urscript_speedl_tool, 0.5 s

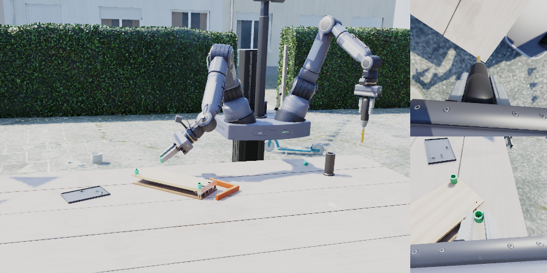R -156 457 1539, -76 64 -14, -31 -17 94, 17. L 768 307 1868, 0 100 0, -69 0 73, 36. Base. Camera 538, 0 23 97, 100 -2 0

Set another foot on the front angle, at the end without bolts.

speedl(in_tool([0.042, -0.003, 0.076, 0.10, 0.21, 0.29]), a=5) # right
rq_move(233) # right
speedl(in_tool([0.001, 0.001, 0.000, 0.00, 0.00, 0.00]), a=5) # left
rq_move(210) # left
set_base([0.000, 0.000, 0.000])
